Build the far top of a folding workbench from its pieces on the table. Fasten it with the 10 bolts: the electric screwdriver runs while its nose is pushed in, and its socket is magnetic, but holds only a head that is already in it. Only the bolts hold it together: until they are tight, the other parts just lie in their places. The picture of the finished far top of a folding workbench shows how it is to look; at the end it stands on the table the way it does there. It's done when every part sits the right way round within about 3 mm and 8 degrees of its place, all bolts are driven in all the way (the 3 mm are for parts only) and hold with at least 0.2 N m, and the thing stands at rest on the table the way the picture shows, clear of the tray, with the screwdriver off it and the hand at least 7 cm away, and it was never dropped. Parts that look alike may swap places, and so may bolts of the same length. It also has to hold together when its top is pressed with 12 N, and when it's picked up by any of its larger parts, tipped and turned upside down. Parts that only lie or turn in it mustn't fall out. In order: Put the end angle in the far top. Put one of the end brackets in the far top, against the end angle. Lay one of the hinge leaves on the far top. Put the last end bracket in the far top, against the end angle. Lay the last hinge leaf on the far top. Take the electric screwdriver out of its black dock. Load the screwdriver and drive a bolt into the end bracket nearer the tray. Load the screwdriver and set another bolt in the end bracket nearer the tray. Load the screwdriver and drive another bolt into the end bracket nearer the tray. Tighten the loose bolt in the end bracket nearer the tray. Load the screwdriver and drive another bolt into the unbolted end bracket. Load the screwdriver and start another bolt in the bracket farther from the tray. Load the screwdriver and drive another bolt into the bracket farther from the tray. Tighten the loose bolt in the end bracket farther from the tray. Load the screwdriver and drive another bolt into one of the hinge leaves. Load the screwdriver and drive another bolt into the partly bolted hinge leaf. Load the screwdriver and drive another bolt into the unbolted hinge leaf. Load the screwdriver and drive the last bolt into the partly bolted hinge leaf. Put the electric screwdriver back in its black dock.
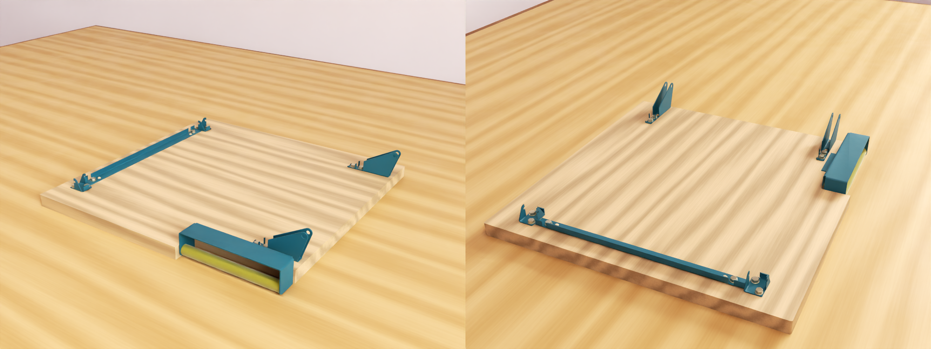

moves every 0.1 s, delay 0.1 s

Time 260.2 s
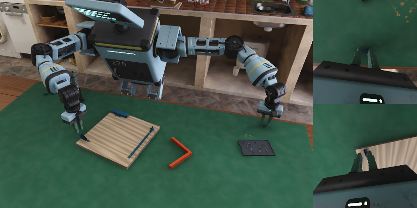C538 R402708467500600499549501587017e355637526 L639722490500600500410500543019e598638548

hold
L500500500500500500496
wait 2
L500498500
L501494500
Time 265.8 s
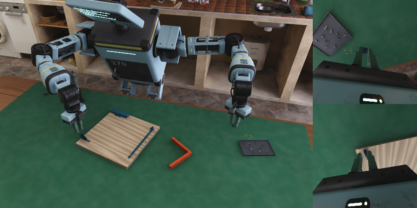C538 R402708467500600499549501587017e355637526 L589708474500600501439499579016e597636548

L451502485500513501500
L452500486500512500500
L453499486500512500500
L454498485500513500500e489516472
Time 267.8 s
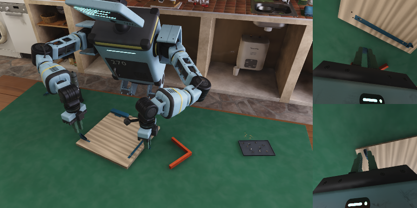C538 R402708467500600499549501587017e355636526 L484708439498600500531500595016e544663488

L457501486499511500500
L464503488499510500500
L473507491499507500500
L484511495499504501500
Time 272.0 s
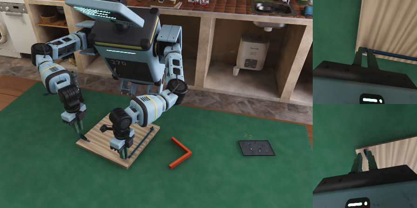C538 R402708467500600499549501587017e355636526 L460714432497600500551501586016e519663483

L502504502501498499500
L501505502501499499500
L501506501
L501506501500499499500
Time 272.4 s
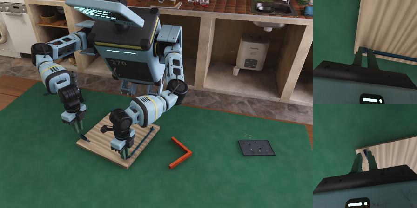C538 R402708467500600499549501587017e355636526 L461716433499600501550500587016e519664483

L501505501
L501504500500500500500
L501503500
hold
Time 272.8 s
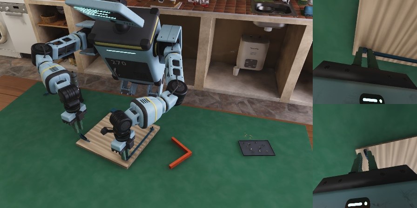C538 R402708467500600499549501587017e355636526 L461718433499600501549499587016e519665484

hold
hold
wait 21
L500500500500500500515
L500500500500500500509
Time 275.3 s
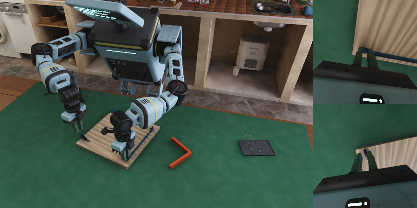C538 R402708467500600499549501587017e355636526 L461719433499600501549499587016e519665484

hold
hold
L500498500
L500493500
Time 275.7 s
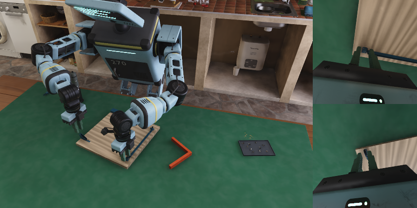C538 R402708467500600499549501587017e355636526 L461718433499600501549499587025e519665484

L500486499
L500480499
L500480500
L500485500
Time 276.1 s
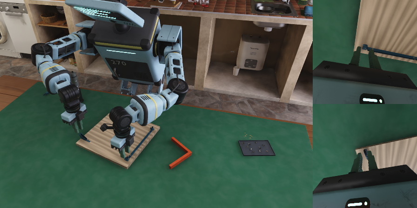C538 R402708467500600499549501587017e355636526 L461712433499600501549499587025e519662483

L500492500
hold
hold
hold
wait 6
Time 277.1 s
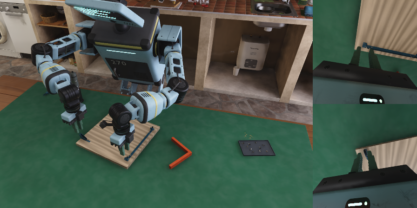C538 R402708467500600499549501587017e355636526 L461709433499600501549499587025e519661483

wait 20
L500500500500500500506
L500502500
L500506500500500500497
L500510500499500499500
L499513501
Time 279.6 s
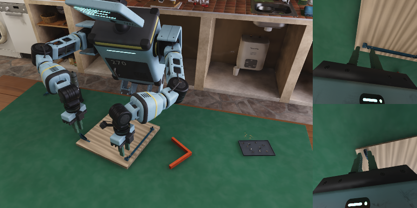C538 R402708467500600499549501587017e355636526 L461710433499600501549499587027e519661483

L499515501499500500500
L500515500
L501512500
L500509500
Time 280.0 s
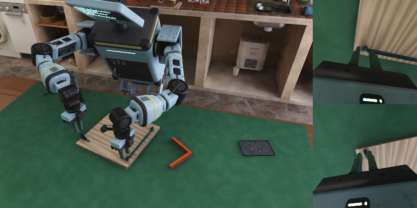C538 R402708467500600499549501587017e355636526 L461716433500600500549500587027e519664483

L500506500
L500503500
hold
L500500500500500500496
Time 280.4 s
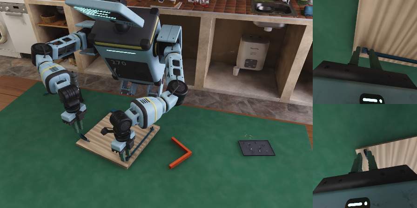C538 R402708467500600499549501587017e355636526 L461719433500600500549500587027e519665484

hold
L500500500500500500496
L500500500500500500496
hold
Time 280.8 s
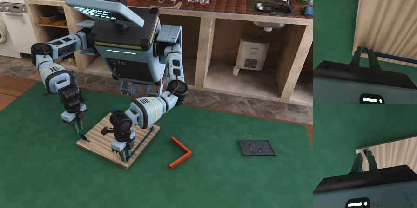C538 R402708467500600499549501587017e355636526 L461719433500600500549500587023e519665484

L500500500500500500496
hold
L500500500500500500496
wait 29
L501501500
hold
hold
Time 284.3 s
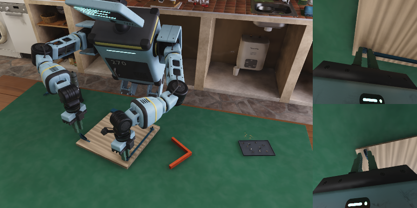C538 R402708467500600499549501587017e355636526 L461719433500600500549500587016e519665484

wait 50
L500501501500500500514
L500501501500500500509
hold
hold
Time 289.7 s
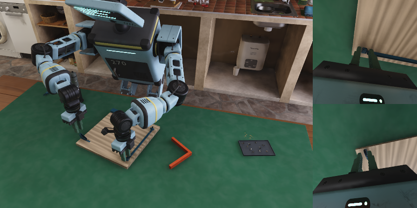C538 R402708467500600499549501587017e355636526 L462719433500600500549500587025e520665484

L500497499
L501492499
L501485499
L500479499
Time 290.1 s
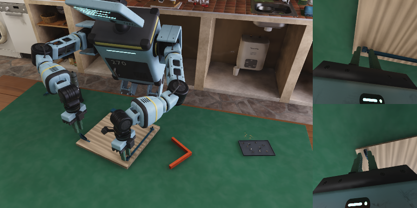C538 R402708467500600499549501587017e355636526 L462717433500600500549500587025e520665484

L500480500
L500485500
L500492500
L499497500
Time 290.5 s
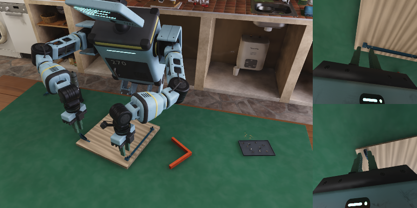C538 R402708467500600499549501587017e355636526 L462709433500600500549500587025e520661483

hold
hold
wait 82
B498498500
B494493500
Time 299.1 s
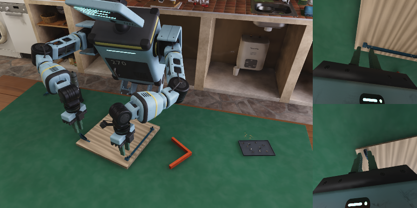C538 R402708467500600499549501587017e355636526 L462709433500600500549500587025e520661483

L500499501 B489485500
B484478500
B480473500
B477470500
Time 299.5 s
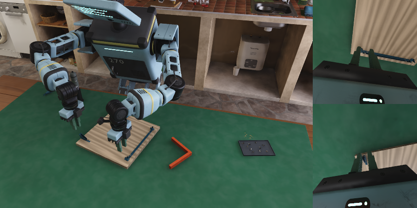C538 R395708476500600499549501587017e349636535 L455709442500600500549500587025e513661492

B476468500
B476468500
B477470501
B480474501
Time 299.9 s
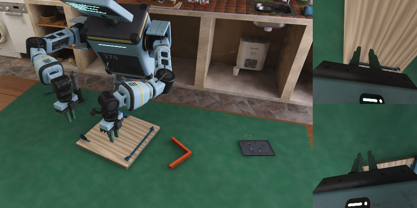C538 R385708489500600499549501587017e340636546 L446709454500600500549500587025e505661502

B485479500
B489486500
B495493500
hold
